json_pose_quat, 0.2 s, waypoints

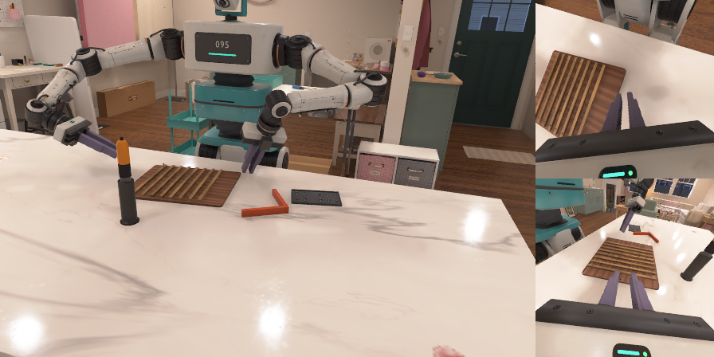R 450 -230 97, -22 87 -44, 97 24 0, 25. L 318 161 54, -24 -41 -88, -59 78 -21, 13. Base. Camera 1454 561 495, -89 -26 -37, -30 95 4
{"right": {"position": [0.450, -0.230, 0.097], "rotation": [0.417, -0.523, -0.668, -0.327], "gripper": 0.025}, "left": {"position": [0.318, 0.161, 0.054], "rotation": [0.182, 0.284, -0.927, 0.167], "gripper": 0.013}, "base": [0.000, 0.000, 0.000]}

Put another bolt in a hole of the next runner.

{"left": {"position": [0.321, 0.213, 0.051], "rotation": [0.131, 0.232, -0.956, 0.121]}}
